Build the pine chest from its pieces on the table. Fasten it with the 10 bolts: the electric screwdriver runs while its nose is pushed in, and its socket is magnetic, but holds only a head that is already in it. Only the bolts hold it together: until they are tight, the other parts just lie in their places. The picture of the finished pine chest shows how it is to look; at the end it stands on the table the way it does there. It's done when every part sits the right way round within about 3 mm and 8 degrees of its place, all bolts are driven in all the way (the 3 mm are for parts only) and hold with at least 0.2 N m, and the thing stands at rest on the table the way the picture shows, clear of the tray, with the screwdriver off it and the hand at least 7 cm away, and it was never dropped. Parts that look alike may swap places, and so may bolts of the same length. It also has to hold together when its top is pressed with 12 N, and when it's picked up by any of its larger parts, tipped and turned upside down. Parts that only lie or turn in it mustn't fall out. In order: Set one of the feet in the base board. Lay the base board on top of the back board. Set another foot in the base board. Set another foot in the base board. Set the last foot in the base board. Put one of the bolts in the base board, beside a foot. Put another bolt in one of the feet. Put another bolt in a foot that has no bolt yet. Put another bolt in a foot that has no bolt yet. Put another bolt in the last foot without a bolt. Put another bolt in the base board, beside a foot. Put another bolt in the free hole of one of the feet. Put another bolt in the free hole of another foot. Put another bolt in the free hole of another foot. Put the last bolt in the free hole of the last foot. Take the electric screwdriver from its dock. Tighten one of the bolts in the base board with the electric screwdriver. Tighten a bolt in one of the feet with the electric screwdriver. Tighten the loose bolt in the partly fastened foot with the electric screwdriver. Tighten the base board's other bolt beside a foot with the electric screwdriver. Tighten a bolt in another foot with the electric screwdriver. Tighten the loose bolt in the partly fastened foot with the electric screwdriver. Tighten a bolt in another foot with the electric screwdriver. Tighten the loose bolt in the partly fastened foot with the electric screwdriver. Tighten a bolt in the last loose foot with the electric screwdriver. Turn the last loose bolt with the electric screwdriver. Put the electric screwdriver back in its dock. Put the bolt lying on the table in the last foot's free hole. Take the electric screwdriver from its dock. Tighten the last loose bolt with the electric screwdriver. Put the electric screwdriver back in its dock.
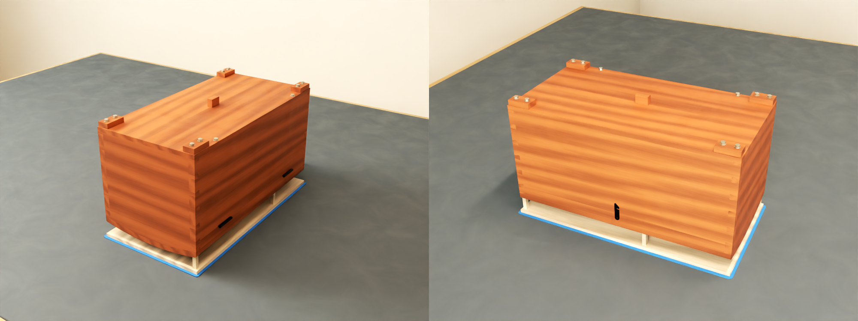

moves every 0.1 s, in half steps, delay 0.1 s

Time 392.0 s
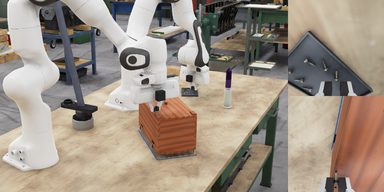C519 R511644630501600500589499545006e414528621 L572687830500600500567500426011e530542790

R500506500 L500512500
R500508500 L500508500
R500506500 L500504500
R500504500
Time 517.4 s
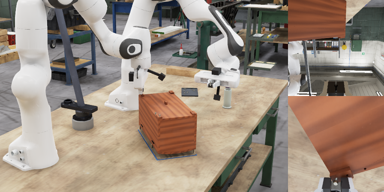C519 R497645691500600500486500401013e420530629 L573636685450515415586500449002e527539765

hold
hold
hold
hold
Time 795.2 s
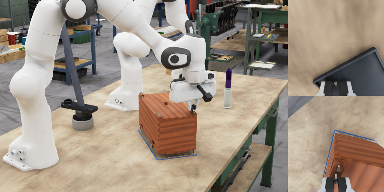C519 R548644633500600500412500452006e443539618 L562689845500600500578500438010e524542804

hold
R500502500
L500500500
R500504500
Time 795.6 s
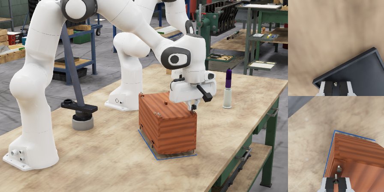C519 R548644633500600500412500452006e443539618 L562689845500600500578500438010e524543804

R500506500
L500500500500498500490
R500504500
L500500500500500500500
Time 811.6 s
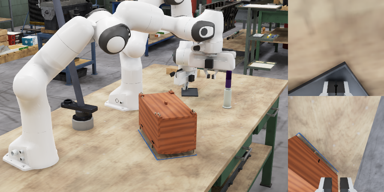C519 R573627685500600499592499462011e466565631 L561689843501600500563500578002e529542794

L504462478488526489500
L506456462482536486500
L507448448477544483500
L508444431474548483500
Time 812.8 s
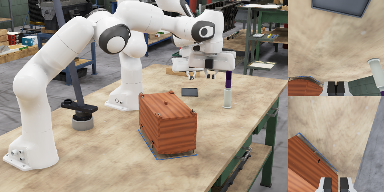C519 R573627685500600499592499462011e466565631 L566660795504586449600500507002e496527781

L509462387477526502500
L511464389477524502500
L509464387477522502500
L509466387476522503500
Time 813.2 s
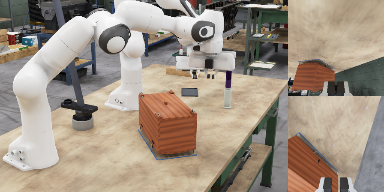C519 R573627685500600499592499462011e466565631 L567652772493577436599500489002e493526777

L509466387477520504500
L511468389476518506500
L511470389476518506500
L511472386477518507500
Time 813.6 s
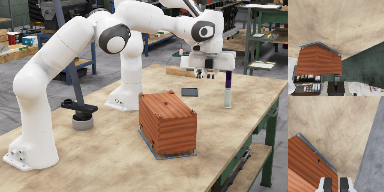C519 R573627685501600499592499462011e466565631 L569645749480565427597500474002e496527775

L511472386477516507500
L510474384475516508500
L510478384474516510500
L511482383475514511500
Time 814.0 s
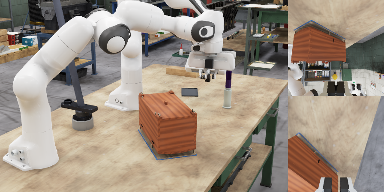C519 R573627685501600499592499462011e466565631 L571639725467552421592500462002e504529772

L510484384472512514500
L509486390471512515500
L509492399472510514500
L505496410474506513500
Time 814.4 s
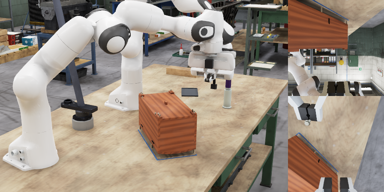C519 R573627685501600499592499462011e466565631 L573636702455533417588500452002e518534768

L502500424477504513500
L500502443482502510500
L499502460490502506500
L499502474494500505500
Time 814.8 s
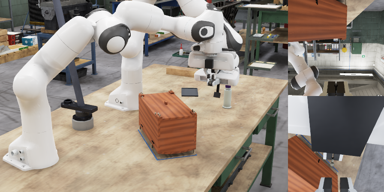C519 R573627685501600499592499462011e466565631 L573636687450517415586500449002e526538765

L497502487
L498502494
hold
hold
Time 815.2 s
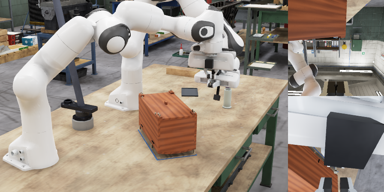C519 R573627685501600499592499462011e466565631 L573636685450515415586500449002e527539764

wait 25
R500502500
R499506499
R497512497
R498516494
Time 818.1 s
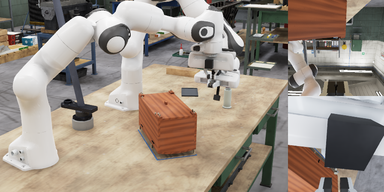C519 R573628685501600499592499462011e466565630 L573636685450515415586501449002e527539764

R499518496
R500516497
R499512499
R499508499
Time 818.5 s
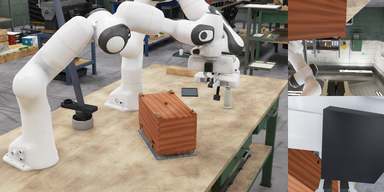C519 R572632684500600499592499462011e466565630 L573636685450515415586501449002e527539764

hold
hold
hold
R500500500500500500489
hold
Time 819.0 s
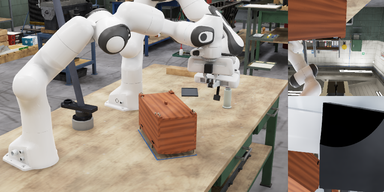C519 R572632684501600499592499462011e466565630 L573636685450515415586501449002e527539764

hold
hold
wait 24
L500500500500500500514
L500500500500500500508
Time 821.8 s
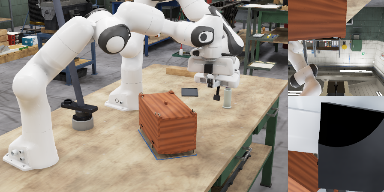C519 R572632684501600499592499462006e466565630 L573636685450515415586501449004e527539764

hold
hold
L501500501
L502500506
L506500510501500499500
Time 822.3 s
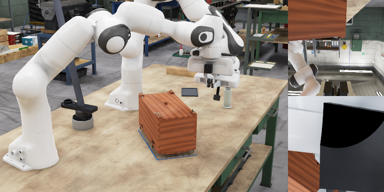C519 R572632684501600499592499462006e466565630 L573636685450515415586501449010e527539764

R500500497 L510500518503500497500
R497498497500502500500 L517500531510500494540
R493496498500508500500 L521498545521500487540
R484496501500518500500 L528496558531500481540
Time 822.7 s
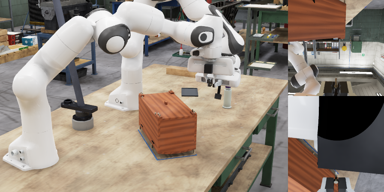C519 R572632684500600499592499460006e466564629 L575636690450521416586500449010e524537766

R476496503500532500500 L533496573543500476540
R463498506500546500500 L537496587553500469532
R451500511500560500500 L541492597562500464500
R442502516500572500500 L544490603566500463500
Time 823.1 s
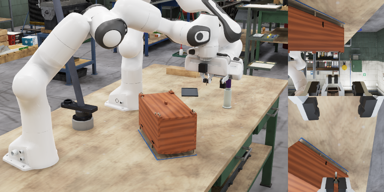C519 R566632685500600499577499436006e461557629 L583636706458555428586500450056e512531768

R435504520500582500500 L545488607566500463500
R429504523500588500500 L545488607562502464500
R426504523501588501500 L545488607556502466500
R429506523501588501500 L546488609551502470500
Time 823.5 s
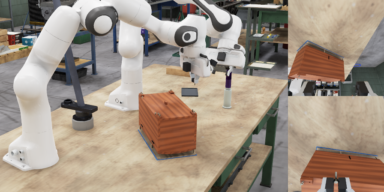C519 R552633689500600500525499403006e451547631 L592633729477589461586500449056e501528770

R435510520500590500500 L546488609544500474500
R441512521500590500500 L545488607537500478500
R448514517500588500500 L542490602529500482500
R458516513500582503500 L537492590523500487500
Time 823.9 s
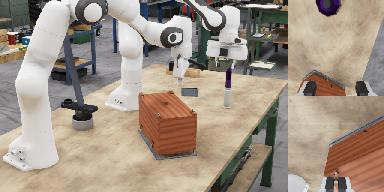C519 R538635694501600500459500409006e443541633 L602631752493599488586500449056e499527772

R470518511500574503500 L531498577518500490500
R478518506500562500500 L525500558513500494500
R484518506500546500500 L517504541507500496500
R491518502500532500500 L511506525
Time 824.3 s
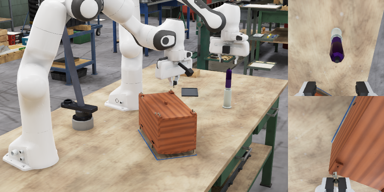C519 R532639696500600500419500441006e441540635 L608630766499600499586500449056e501528774

R496516501500518500500 L506508513501500499500
R497510500500508500500 L504506504
R499506499
hold
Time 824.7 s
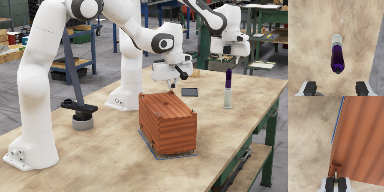C519 R531641696500600500413500451006e441541635 L609631769500600500586500449056e502528774

R500502500
R500500500500502500500
hold
hold
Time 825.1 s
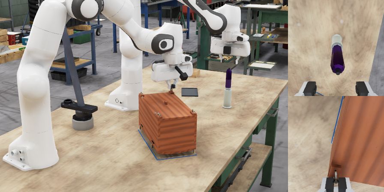C519 R531642696500600500412500452006e441541635 L609631769500600500586500449056e502528774

hold
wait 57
L500502500500498500490
R500502500 L500506497500494500500
L500516497500486500500
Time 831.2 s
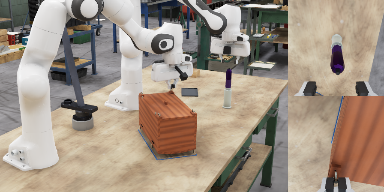C519 R531642696500600500412500452006e441541635 L609632769500600500587500451048e502528774

R501504501 L502528496500476500500
R501504501 L502538496500470500500
R499506501499500501500 L500542494500472500500
R499504501 L500542497500480500500
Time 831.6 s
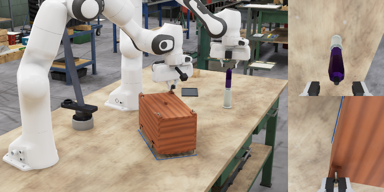C519 R531643696499600500412499452006e442541636 L609639768500600500595500469046e506529774

R501506501 L501540499500490500500
R501506499 L500536500500496500500
R500506500 L500530500
R500504500 L500522500
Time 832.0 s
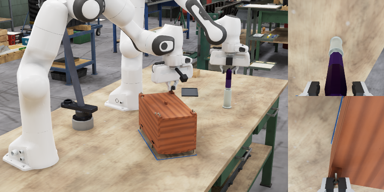C519 R531644696499600500412499452006e442542636 L609646768500600500597500474046e511531773

L500516500
L500508500
hold
hold
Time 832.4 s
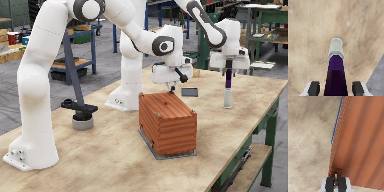C519 R531644696499600500412499452006e442542636 L609649768500600500596500474046e512531773

L500500500500500500460
L500500500500500500460
L500500500500500500460
L500500500500500500490
L500500500500500500490
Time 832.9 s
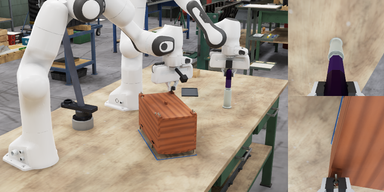C519 R531644696499600500412499452006e442542636 L609649768500600500596500474028e512531773

L500500500500500500490
hold
hold
hold
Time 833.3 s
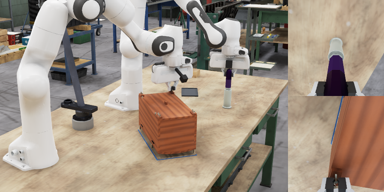C519 R531644696499600500412499452006e442542636 L609649768500600500596500474028e512531773

hold
hold
hold
hold
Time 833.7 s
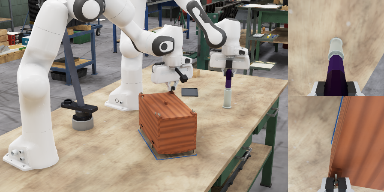C519 R531644696499600500412499452006e442542636 L609649768500600500596500474028e512531773

hold
hold
hold
hold
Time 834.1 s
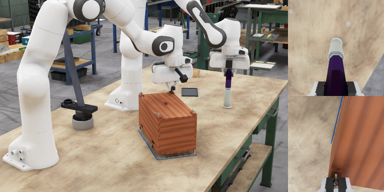C519 R531644696499600500412499452006e442542636 L609649768500600500596500474028e512531773

hold
hold
L500498500
L500494500
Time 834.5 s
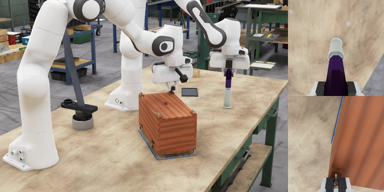C519 R531644696499600500412499452006e442542636 L609649768500600500596500474028e512531773

R500502500 L500484500
R500504500 L500470500
R499506499 L500452500
L500438500
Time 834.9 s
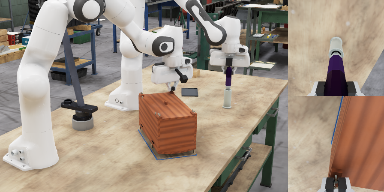C519 R531645696499600500412499452006e442542636 L609643768500600500596500474028e509530773

R500504500 L503424500
L503418500
L501412499
L501414499
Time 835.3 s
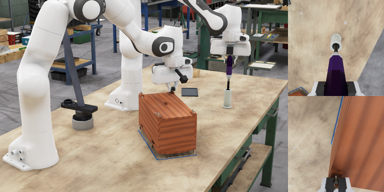C519 R531645696499600500412499452006e443542636 L610627768500600500596500474028e500528774

R497504500 L501422499
L500436500
R499504499 L499454499
L500470500
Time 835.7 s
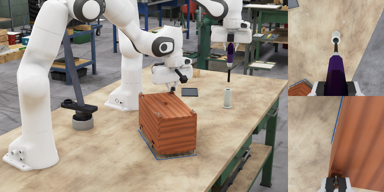C519 R531645696499600500412499452006e442542636 L610613767500600500596500474028e495527774

R501504499 L500484500
hold
hold
hold
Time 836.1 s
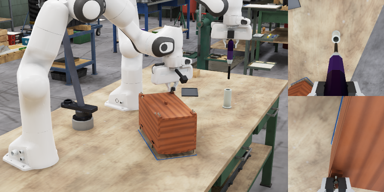C519 R531645696499600500412499452006e443542636 L609611767500600500596500474028e494527774

hold
hold
hold
hold
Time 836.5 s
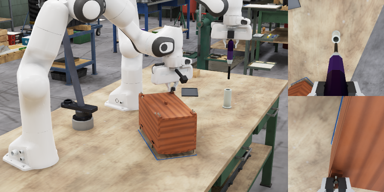C519 R531645696499600500412499452006e443542636 L609611767500600500596500474028e494527774

hold
hold
hold
hold
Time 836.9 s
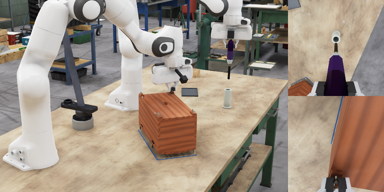C519 R531645696499600500412499452006e443542636 L609611767500600500596500474028e494527774

hold
R499504499
hold
hold
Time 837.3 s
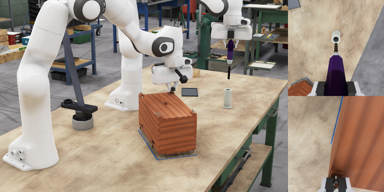C519 R531645696499600500412499452006e442542636 L609611767500600500596500474028e494527774

R499502499
hold
R500502497
R501502499
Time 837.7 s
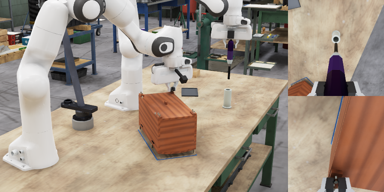C519 R531645696499600500412499452006e442542636 L610611767500600500596500474028e494527774

R503502500
hold
R499502501
hold
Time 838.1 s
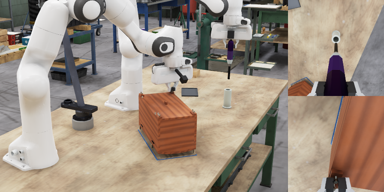C519 R531645696499600500412499452006e443542636 L609611767500600500596500474028e494527774

R500502500
hold
hold
hold
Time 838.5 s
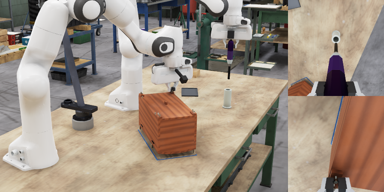C519 R531645696499600500412499452006e443542636 L610611767500600500596500474028e494527774

hold
hold
hold
hold
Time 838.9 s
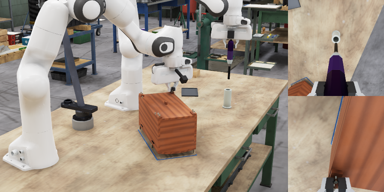C519 R531645696499600500412499452006e443542636 L610611767500600500596500474028e494527774

hold
hold
hold
hold
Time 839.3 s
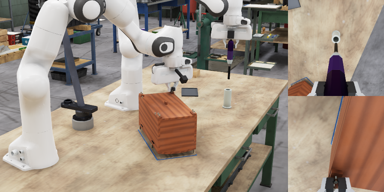C519 R531645696499600500412499452006e443542636 L610611767500600500596500474028e494527774

hold
hold
hold
hold
hold
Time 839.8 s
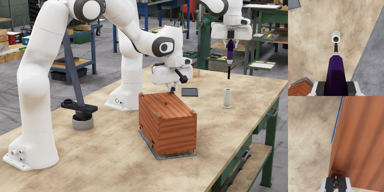C519 R531645696499600500412499452006e443542636 L610611767500600500596500474028e494527774

hold
hold
hold
hold
hold
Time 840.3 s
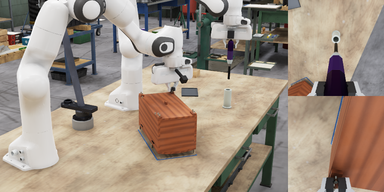C519 R531645696499600500412499452006e443542636 L610611767500600500596500474028e494527774

hold
hold
hold
hold
hold
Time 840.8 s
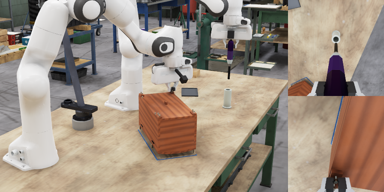C519 R531645696499600500412499452006e443542636 L610611767500600500596500474028e494527774

hold
hold
hold
hold
